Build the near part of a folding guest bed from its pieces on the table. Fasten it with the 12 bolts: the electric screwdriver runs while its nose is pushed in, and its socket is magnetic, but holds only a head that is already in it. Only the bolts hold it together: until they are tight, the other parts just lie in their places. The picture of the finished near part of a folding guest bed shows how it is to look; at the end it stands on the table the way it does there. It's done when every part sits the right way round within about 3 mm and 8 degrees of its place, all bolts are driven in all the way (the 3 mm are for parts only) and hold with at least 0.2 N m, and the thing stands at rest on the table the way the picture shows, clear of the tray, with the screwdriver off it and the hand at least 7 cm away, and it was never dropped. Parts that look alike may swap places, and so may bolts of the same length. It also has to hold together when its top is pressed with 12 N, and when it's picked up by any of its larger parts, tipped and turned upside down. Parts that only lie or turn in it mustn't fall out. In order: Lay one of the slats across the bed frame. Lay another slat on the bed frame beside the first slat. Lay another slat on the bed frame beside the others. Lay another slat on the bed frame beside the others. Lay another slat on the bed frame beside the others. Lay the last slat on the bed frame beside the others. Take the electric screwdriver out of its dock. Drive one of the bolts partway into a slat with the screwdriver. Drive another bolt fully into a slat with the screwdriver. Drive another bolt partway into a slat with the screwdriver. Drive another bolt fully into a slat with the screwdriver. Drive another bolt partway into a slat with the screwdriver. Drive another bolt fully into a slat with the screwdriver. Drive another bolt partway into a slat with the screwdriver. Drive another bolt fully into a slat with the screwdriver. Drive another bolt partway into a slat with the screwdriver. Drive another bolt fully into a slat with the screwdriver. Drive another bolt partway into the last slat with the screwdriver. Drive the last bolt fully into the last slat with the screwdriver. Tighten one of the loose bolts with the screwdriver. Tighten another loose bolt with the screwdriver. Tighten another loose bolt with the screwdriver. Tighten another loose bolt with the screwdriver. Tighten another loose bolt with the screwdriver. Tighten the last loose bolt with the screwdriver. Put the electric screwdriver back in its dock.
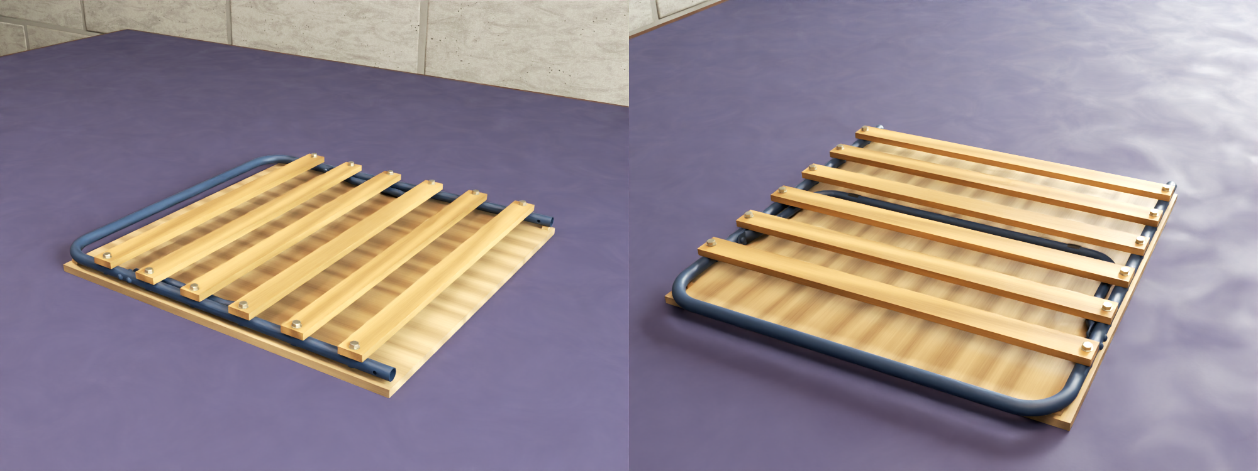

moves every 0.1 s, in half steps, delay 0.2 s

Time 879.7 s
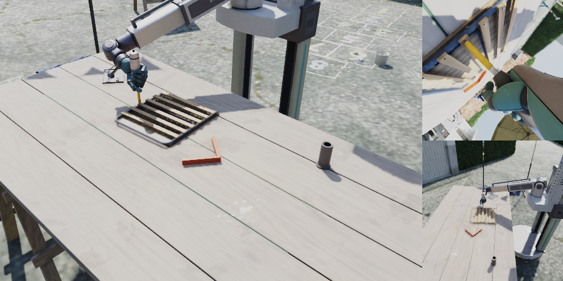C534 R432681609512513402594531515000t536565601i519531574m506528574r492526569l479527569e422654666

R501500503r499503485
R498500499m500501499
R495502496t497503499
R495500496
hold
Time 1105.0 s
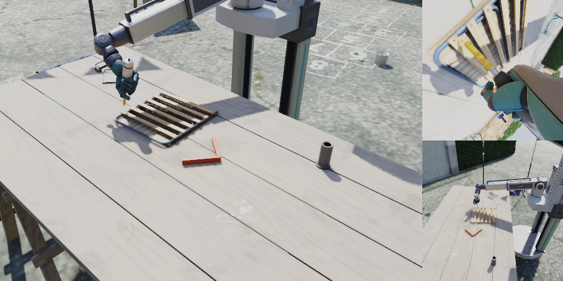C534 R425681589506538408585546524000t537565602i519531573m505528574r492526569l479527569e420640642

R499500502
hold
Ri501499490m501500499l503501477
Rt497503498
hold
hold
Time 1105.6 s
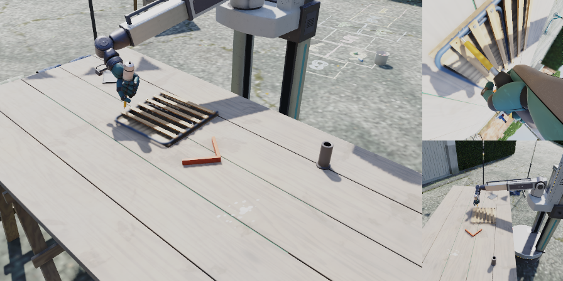C534 R425683589506538408585546524000t537565602i519531574m506529574r492526569l479527569e420642642

Rt498503499
R500498500502500501500
Rr500503485
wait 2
Rl503501478
Rm499499499
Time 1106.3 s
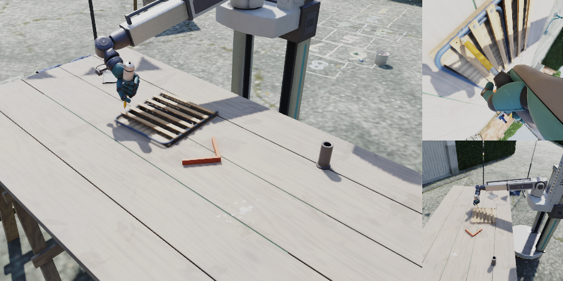C534 R425683588505538408585546524000t536565602i519531574m506529574r492526569l479527569e420642642

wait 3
Rr499503485
Rl502501478
Rm501500499
hold
Rl503501478
hold
R498498499m500501499
R498500495502498501500r500503485
R496502488
R496502488t498504498
R495504490
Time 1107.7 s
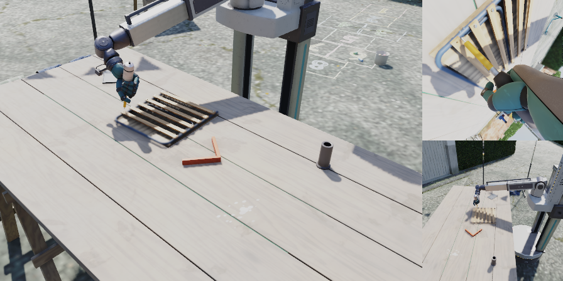C534 R425683588506538408585547525000t536565602i519531574m506529574r491526569l479527569e420642641

R498504495
R498504499
R499502502i501499489l503502477
R500500500
hold
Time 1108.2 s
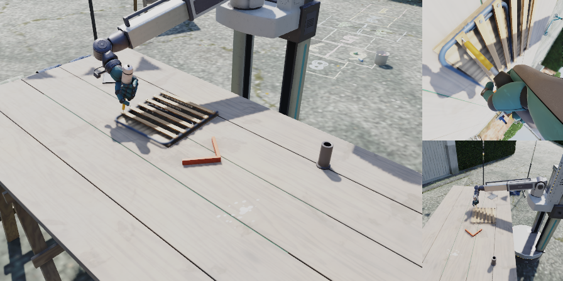C534 R424684586506539408585547525000t536565602i519531574m506529574r492526569l479527569e419643639

R501498498
R499498497m499500498
hold
R499498502499500497500
R498496506497500497500m500499499
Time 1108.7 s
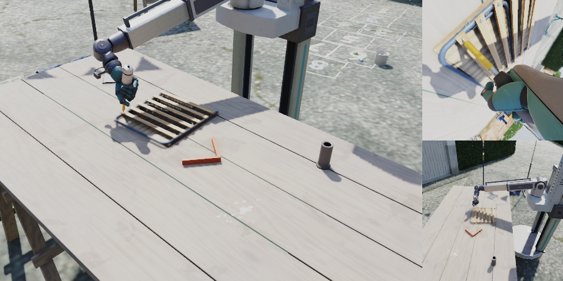C534 R425685585506539408585547525000t536565602i519531574m505529574r492526569l479527569e419644638

R497492509494500494500
R494490511491500490500
R490490511489500488500
R488492511487500487500t498504497m501500499
R485492512486500485500
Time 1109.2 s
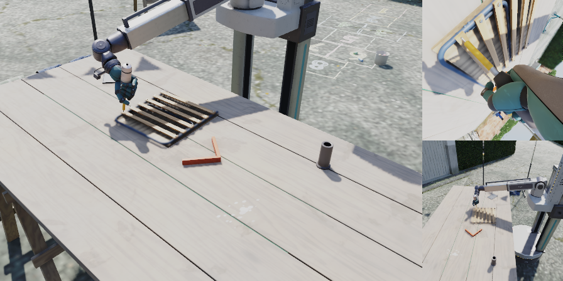C534 R424683586508534406587544523000t536565602i519531574m505528574r492526569l479527569e417645641

R485490514486500487500
R487490514487500487500
R487492514487500487500
R487494514487500487500
R488494515489500488500t498503499m500501499
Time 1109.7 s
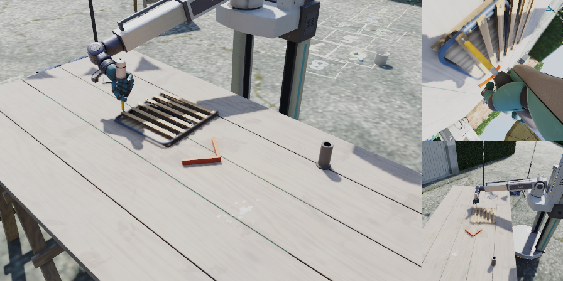C534 R421681589511521403592536518000t536566601i519531574m506528574r492526569l479527569e411650647

hold
R497496503
Rl503501478
hold
hold
Rm499500499
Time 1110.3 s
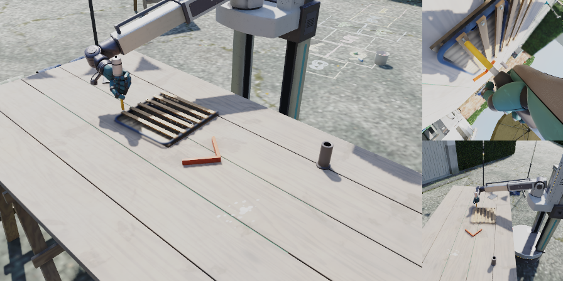C534 R419680592512512401594530515000t536565602i519531574m506529574r492526569l479527569e408655650

R498500499
R499504497
R499504497
R500504500
R501502503
R502502505m501500499
R501500503
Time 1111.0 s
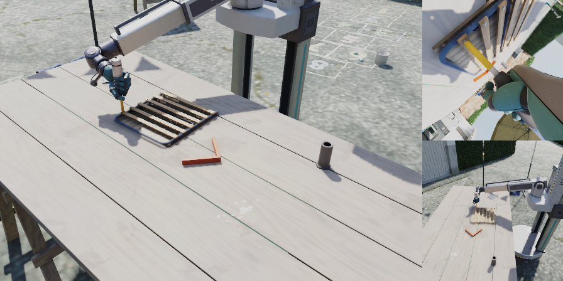C534 R418681592512512401594530515000t536565602i519531574m505529574r492526569l479527569e408655650

R496500499
R494500494
R494500494m500499498
R497500497
R499500502
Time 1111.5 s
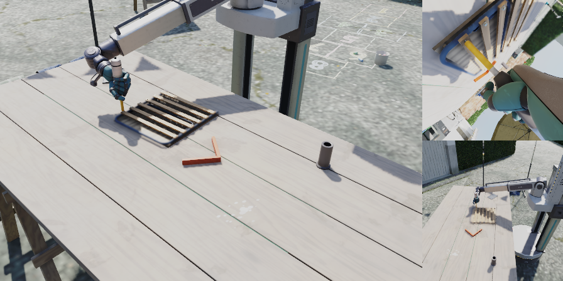C534 R418681591512513402594530515000t536565602i519531573m506529574r492526569l479527569e407655649

R502500505m500500499
R504498506
R501498503
R496500499
R495500496
